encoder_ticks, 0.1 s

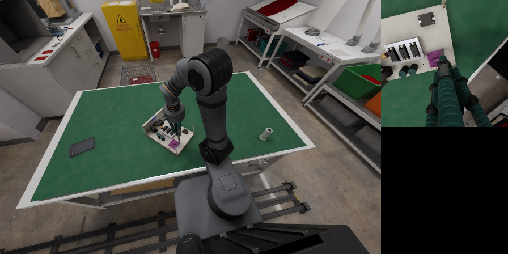R joints -2 -28 9 129 -15 49 34, 445 132 159, 0 -2 -100, -28 -96 2, 30. Torso joints 708. Base. Camera 12 153 773, 58 -13 -80, -22 -98 0
2022,1733,2152,3512,1882,2610,2434,30,708,0,0,2048

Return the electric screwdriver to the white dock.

2022,1732,2143,3507,1879,2626,2428,0,708,0,0,2048
